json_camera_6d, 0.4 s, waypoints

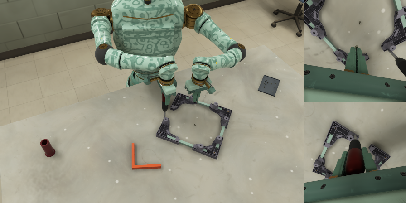R 63 -10 1218, 1 66 76, -35 -70 62, 32. L 210 -13 1256, 0 66 75, -95 24 -21, 2. Base. Camera 1086, 0 -66 -75
{"right": {"position": [0.063, -0.010, 1.218], "rotation": [-0.937, 0.273, -0.220, -0.350, -0.704, 0.617], "gripper": 0.032}, "left": {"position": [0.210, -0.013, 1.256], "rotation": [0.325, 0.710, -0.625, -0.946, 0.244, -0.214], "gripper": 0.002}, "base": [0.000, 0.000, 0.000]}

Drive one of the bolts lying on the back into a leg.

{"right": {"position": [0.063, -0.008, 1.220], "rotation": [-0.937, 0.273, -0.220, -0.350, -0.703, 0.619], "gripper": 0.000}, "left": {"position": [0.210, -0.012, 1.256], "rotation": [0.325, 0.710, -0.625, -0.946, 0.244, -0.214], "gripper": 0.000}, "base": [0.000, 0.000, 0.000]}
